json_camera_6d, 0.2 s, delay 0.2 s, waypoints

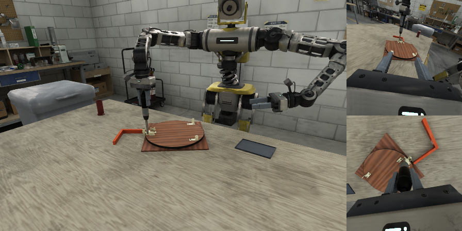R -133 -60 960, 4 93 37, -87 -15 47, 31. L 352 -51 902, -96 10 25, 19 -37 91, 60. Base. Camera 481, -4 -93 -37
{"right": {"position": [-0.133, -0.060, 0.960], "rotation": [-0.491, 0.341, -0.802, -0.870, -0.150, 0.469], "gripper": 0.031}, "left": {"position": [0.352, -0.051, 0.902], "rotation": [-0.185, -0.922, -0.341, 0.194, -0.374, 0.907], "gripper": 0.060}, "base": [0.000, 0.000, 0.000]}

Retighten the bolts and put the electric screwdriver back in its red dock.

{"right": {"position": [-0.135, -0.097, 0.945], "rotation": [-0.494, 0.343, -0.799, -0.869, -0.157, 0.470], "gripper": 0.021}, "left": {"position": [0.352, -0.050, 0.903], "rotation": [-0.185, -0.924, -0.334, 0.193, -0.367, 0.910], "gripper": 0.060}, "base": [0.000, 0.000, 0.000]}
